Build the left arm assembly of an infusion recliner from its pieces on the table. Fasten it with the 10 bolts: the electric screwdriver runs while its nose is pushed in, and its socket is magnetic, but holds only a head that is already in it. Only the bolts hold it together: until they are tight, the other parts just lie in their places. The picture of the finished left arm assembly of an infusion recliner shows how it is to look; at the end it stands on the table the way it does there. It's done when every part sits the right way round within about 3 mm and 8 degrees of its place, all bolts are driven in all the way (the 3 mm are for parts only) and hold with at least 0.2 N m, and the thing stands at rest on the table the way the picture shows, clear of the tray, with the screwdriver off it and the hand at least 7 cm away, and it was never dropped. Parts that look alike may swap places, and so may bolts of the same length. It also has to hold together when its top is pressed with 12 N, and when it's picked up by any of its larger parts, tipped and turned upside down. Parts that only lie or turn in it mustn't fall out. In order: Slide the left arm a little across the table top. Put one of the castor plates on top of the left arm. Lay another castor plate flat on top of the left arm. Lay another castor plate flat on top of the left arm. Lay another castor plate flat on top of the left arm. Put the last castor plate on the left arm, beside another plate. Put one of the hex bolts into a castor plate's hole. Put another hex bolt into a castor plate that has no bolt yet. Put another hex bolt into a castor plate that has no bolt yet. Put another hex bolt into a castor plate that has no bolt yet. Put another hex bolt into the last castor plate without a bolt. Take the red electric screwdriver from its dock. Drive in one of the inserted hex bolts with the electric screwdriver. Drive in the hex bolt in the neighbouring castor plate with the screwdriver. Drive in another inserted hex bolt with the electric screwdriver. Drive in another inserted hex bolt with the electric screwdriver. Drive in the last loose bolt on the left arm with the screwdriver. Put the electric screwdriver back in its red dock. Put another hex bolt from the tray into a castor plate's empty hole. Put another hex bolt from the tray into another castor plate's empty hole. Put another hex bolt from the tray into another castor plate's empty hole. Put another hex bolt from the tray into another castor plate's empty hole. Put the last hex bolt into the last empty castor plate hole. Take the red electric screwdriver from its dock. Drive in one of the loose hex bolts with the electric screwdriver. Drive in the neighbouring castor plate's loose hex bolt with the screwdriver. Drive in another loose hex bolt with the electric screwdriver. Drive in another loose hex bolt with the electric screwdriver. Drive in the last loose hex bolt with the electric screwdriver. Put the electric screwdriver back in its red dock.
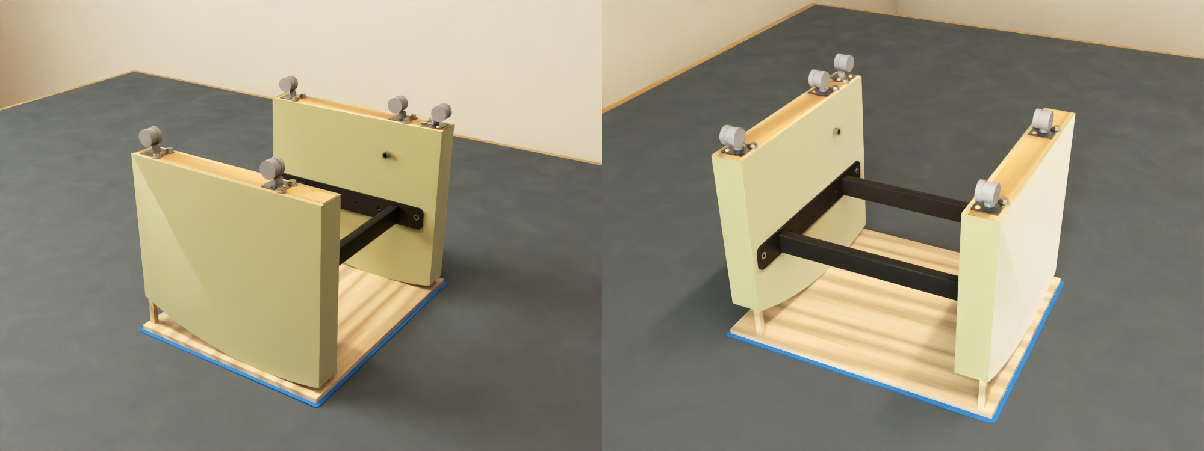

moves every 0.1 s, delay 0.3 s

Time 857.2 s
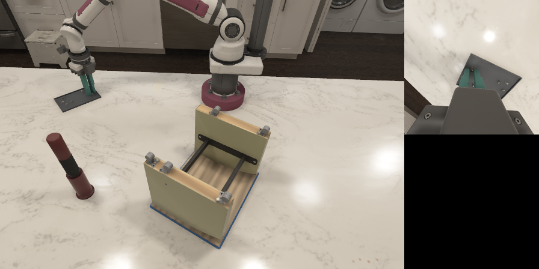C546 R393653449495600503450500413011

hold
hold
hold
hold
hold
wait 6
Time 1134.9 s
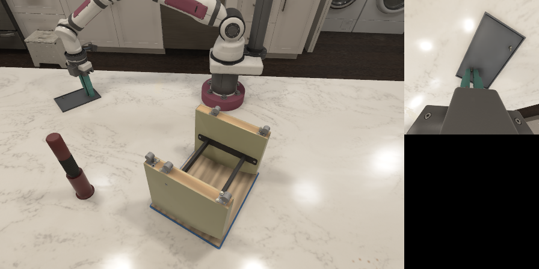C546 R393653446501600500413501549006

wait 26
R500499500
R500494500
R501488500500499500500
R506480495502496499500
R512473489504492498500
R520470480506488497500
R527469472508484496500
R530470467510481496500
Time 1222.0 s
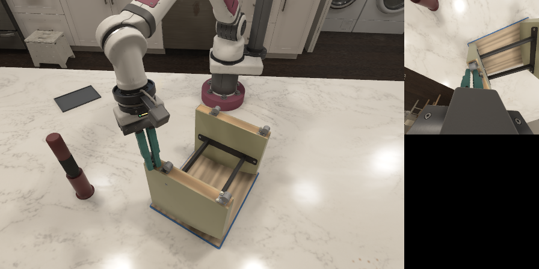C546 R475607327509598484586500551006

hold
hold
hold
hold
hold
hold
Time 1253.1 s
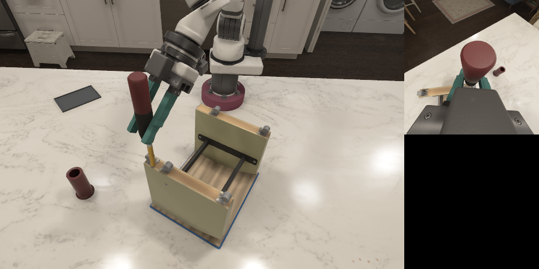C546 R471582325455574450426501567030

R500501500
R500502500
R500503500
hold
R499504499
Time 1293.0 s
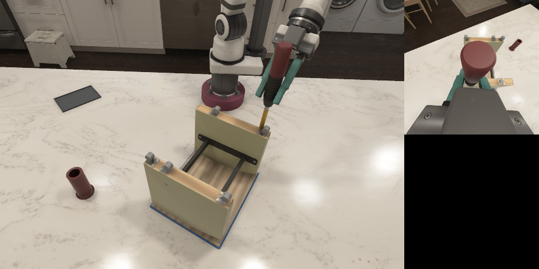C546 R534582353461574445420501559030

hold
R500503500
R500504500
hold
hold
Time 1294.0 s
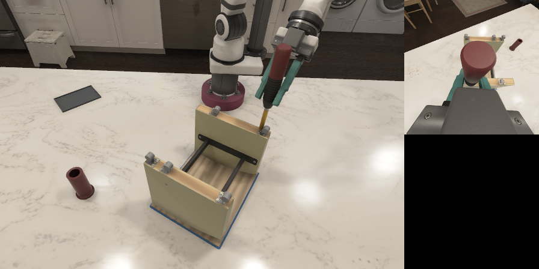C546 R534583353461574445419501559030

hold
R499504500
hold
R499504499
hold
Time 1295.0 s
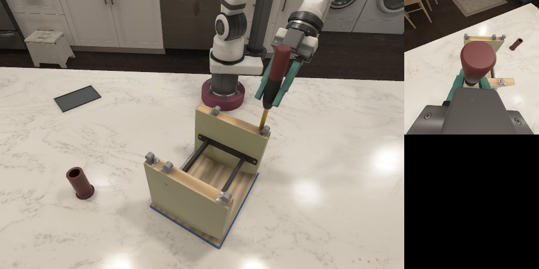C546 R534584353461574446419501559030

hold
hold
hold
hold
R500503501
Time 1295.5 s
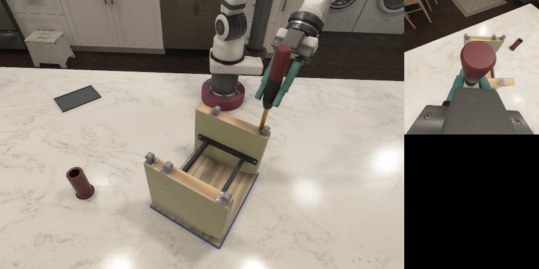C546 R534584353461574446419501559030

hold
R500503500
hold
hold
hold
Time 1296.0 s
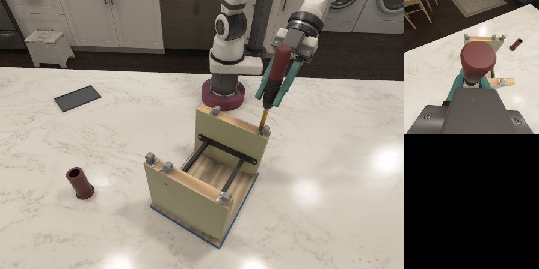C546 R534584354460574445419501559030

hold
hold
hold
R500497501
R500488501
R499479501
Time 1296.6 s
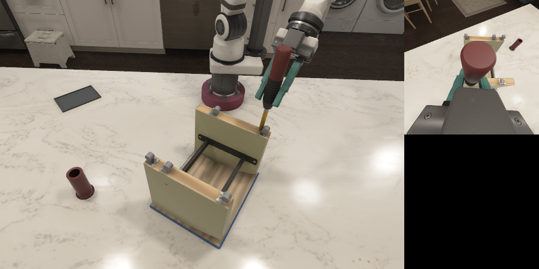C546 R534584353460574445419501559030

R498469502501502500500
R487472507500509500500
R472483515501519500500
R462492521501526500500
R459497523500529500500
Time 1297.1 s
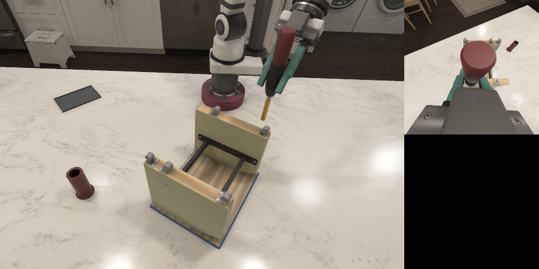C546 R533574354460575447421501561029

R460500524500530501500
R463503526500530502500
R468506525500527502500
R474508521500522501500
R482510514500515501500
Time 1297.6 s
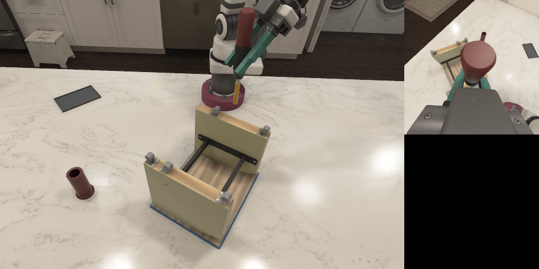C546 R513571366441576472458501591029

R491511507500508501500
R497508502
R500504500
hold
R500499500
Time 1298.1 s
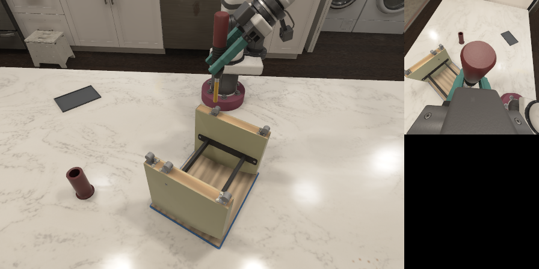C546 R503577374434575490486501599030

hold
hold
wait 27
R500501500
R500503500
R500506499
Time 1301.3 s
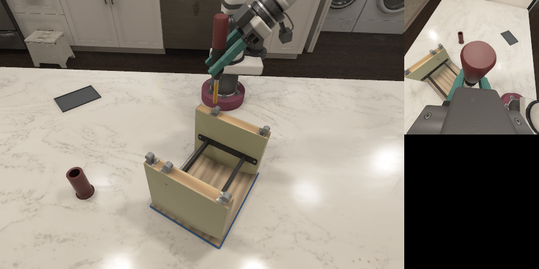C546 R503577374434575490486501599030

R499509499
R499508500
R500505500
R501503500
R500502500
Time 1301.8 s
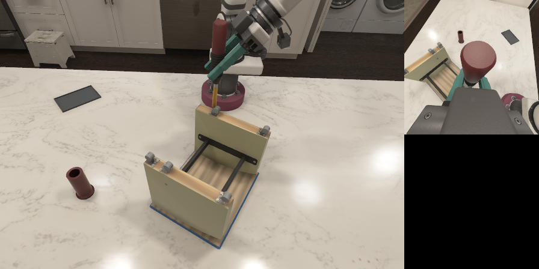C546 R503580374434575490486501599030

R500501500
R500502500
hold
R500502500
R500502500
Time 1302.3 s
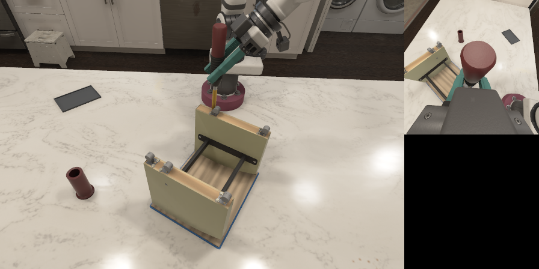C546 R503582374434574490486501599030

hold
R500502500
hold
hold
hold
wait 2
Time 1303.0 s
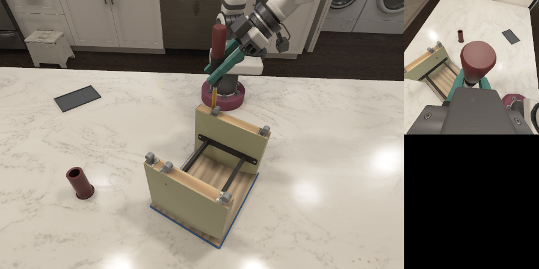C546 R503582374434574490486501599030

hold
R499500500
R498500499
R499501498
R501501498
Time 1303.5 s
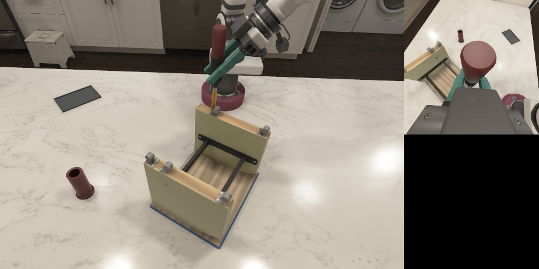C546 R503582374434574490486501599030

hold
R501500499
R501500500
hold
R501501501
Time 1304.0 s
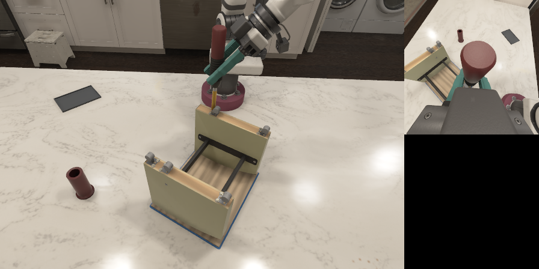C546 R503582374434575491486500599030

hold
R500501501
R499501501
R499501501
R498501501
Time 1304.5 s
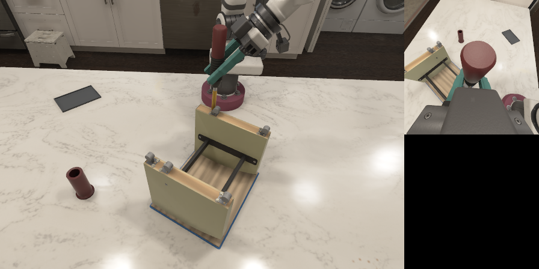C546 R503582374434574490486501599030

R498501500
hold
R500501499
R501501499
hold
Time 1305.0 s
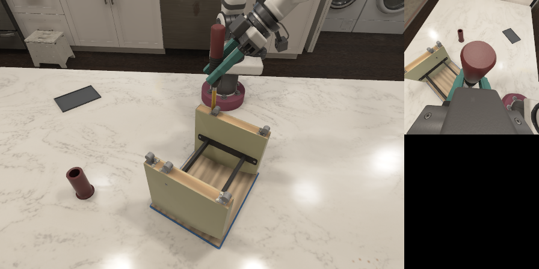C546 R502582374435575490486501599030

hold
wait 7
R500502500
R500503500
R500503500
R500503500
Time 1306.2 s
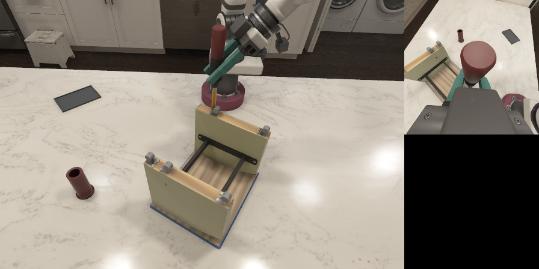C546 R503582374434575490486500599030

R500503500
R500503500
R500503500
R500503500
hold
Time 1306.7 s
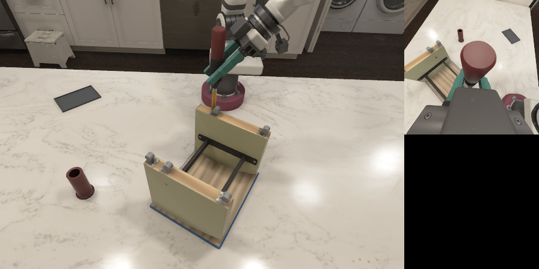C546 R503583374434575490486501599030

hold
hold
hold
hold
hold
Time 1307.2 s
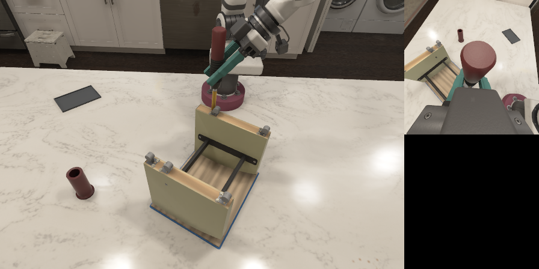C546 R503583374434574490486501599030

hold
hold
R499503500
hold
hold
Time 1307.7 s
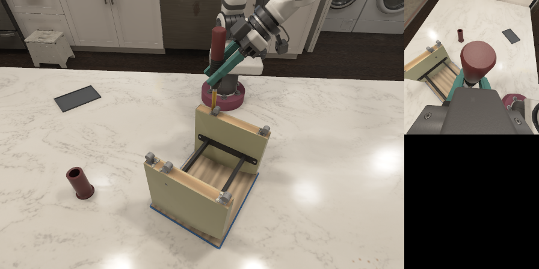C546 R503583374434575490486501599030

hold
hold
R499503500
R500503500
hold
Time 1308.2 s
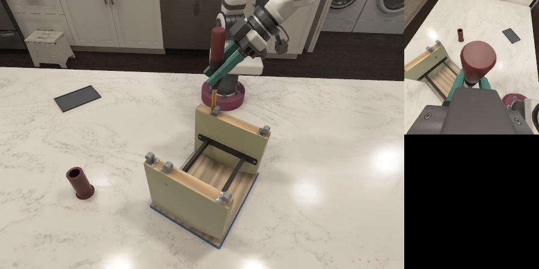C546 R503584374434575490486501599030

hold
hold
R500503500
R500503500
hold
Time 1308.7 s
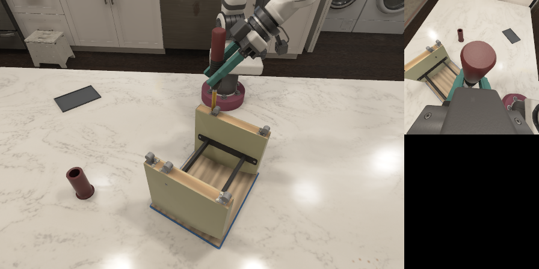C546 R503584374434575490486501599030

hold
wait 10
R500499500
R501491501
R499481501
R494470498500499500500
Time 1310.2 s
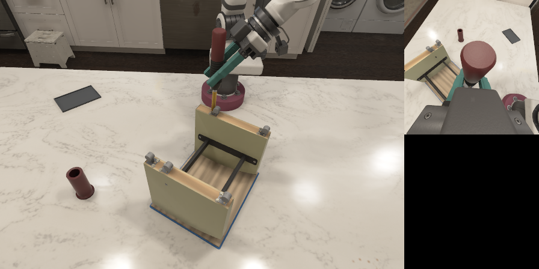C546 R503584374434574490486500599030

R483471492500498500500
R468486486500497501500
R456500481500496501500
R453507478499494501500
R454510477499494501500
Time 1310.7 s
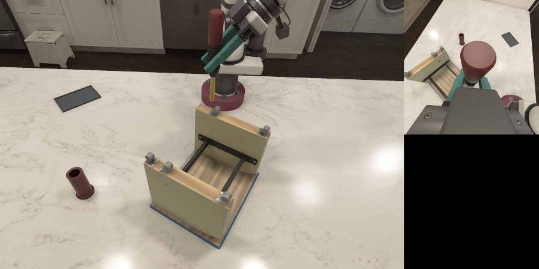C546 R500574373435575489484501599030

R453512476499494502500
R452513476499494502500
R452513478499494501500
R452514479499494501500
R452513478499494501500
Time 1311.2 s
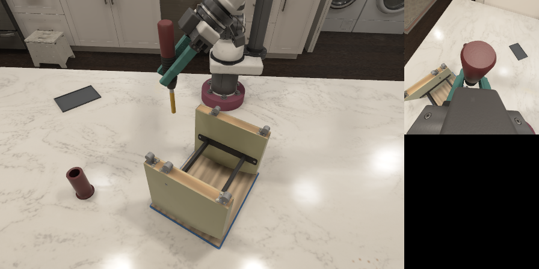C546 R475577361436575484476500597029

R452513477500494501500
R452514476500494501500
R452515476499494501500
R453516478499495501500
R454517480499495501500
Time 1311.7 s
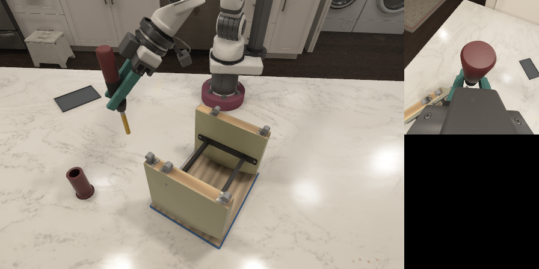C546 R448585350438575477466500594029

R456520482499494501500
R464527486499495501500
R478539490
R491547493
R498550496
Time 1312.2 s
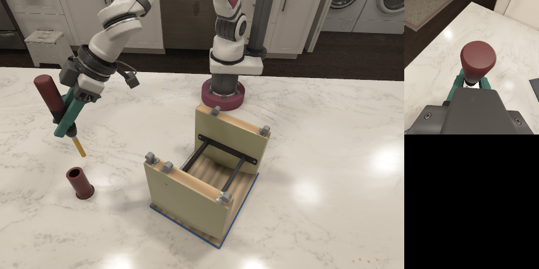C546 R423595339441575471457500590029

R501545498
R502535500
R502525502
R502517502
R501511501
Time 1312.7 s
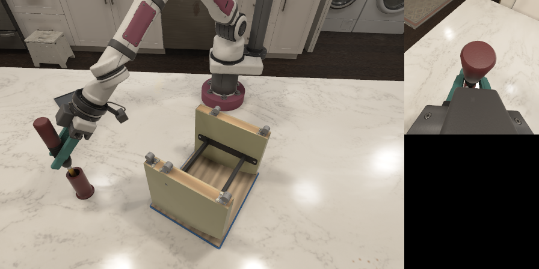C546 R416618336440574470455500589030

hold
hold
hold
hold
hold
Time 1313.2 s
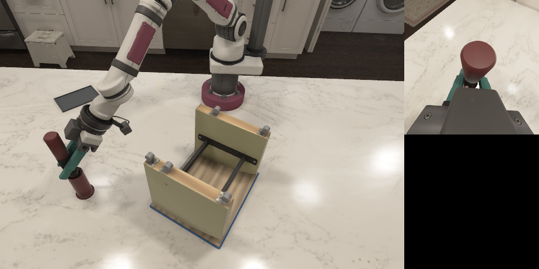C546 R417626336441575470455501589030

hold
hold
hold
R500500500
R500502501
R500502501
R500503500500499500527
R500502500
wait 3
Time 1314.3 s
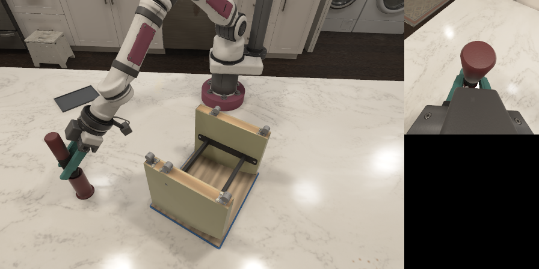C546 R417627337441575469454501589030

R502498501
R504495503
R509490505
R513485506
R515482507
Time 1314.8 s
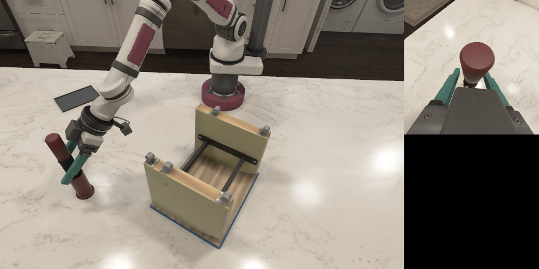C546 R417627337441575469454501589057

R516482507
R513485506
R509489505
R505494503
hold
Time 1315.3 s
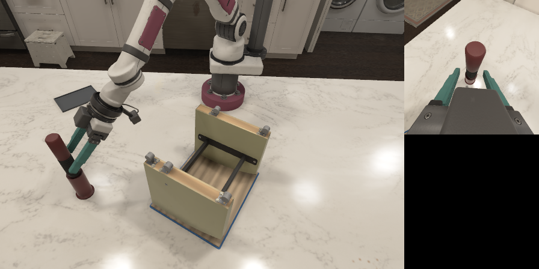C546 R424619340441574469454501589057

R501500500
hold
hold
hold
hold
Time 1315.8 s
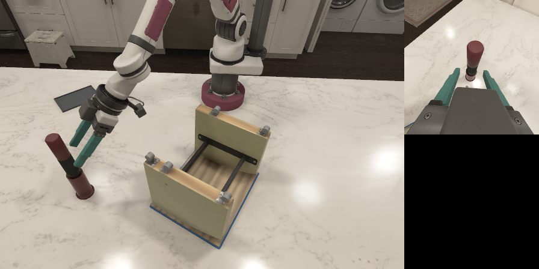C546 R426616341441575469454501589057

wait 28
R502497501
R505492503
R507483504
R508476505
R508474505
R508475504
R506480503
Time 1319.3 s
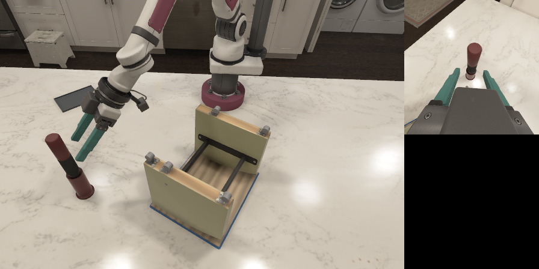C546 R429611342441574469454501589057

R504487503
R502493502
hold
hold
hold
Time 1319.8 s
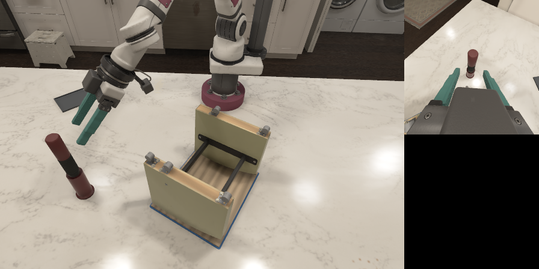C546 R432600344441575469454501589057

hold
hold
hold
hold
hold
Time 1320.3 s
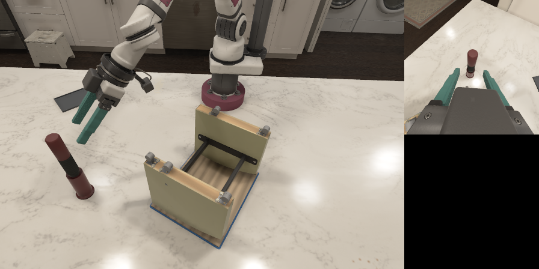C546 R432600344441575469454501589057

hold
hold
hold
hold
hold
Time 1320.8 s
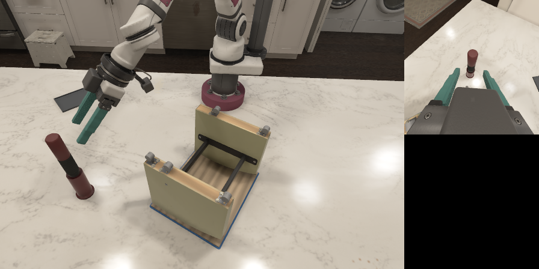C546 R432600344441575469454501589057

done
